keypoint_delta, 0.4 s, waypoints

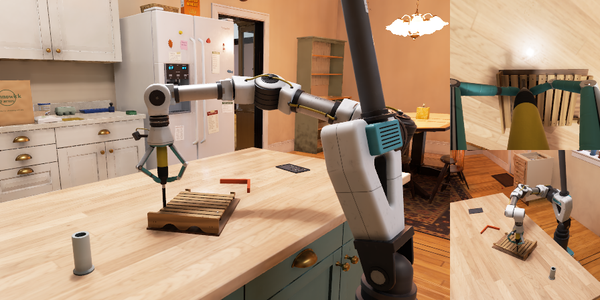R -199 340 1068, 2 100 3, 69 -4 72, 21, tips 0 -17 165, 15 8 165, -15 8 165. Base. Camera 446, 0 20 98, 100 1 0

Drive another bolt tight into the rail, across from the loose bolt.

R500500499510500511489501490t500522486i479489485m526483480 B500500500
